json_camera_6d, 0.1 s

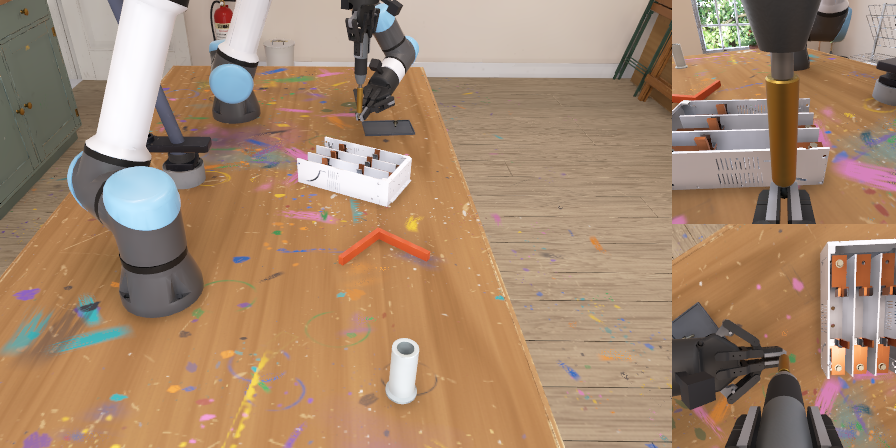R 65 -440 1327, -1 82 57, -51 49 -71, 32. L 74 -300 1449, -48 75 -45, -86 -29 42, 4. Camera 1437, 0 -83 -56
{"right": {"position": [0.065, -0.440, 1.327], "rotation": [0.860, 0.301, -0.413, -0.510, 0.490, -0.707], "gripper": 0.032}, "left": {"position": [0.074, -0.300, 1.449], "rotation": [-0.187, -0.592, -0.784, -0.859, -0.289, 0.423], "gripper": 0.004}}

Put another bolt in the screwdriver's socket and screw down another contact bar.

{"right": {"position": [0.064, -0.438, 1.328], "rotation": [0.859, 0.304, -0.412, -0.512, 0.488, -0.707], "gripper": 0.022}, "left": {"position": [0.074, -0.301, 1.448], "rotation": [-0.185, -0.596, -0.781, -0.860, -0.287, 0.422], "gripper": 0.000}}
